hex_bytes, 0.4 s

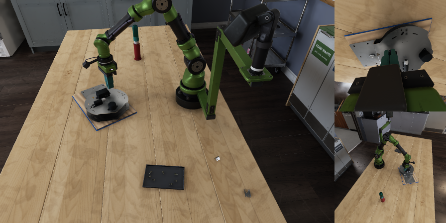R -282 663 964, -1 100 -2, 59 -1 -80, 6. Camera 765, 0 65 76, 100 0 0

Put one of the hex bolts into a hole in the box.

8068048297FA7EC80BFFD
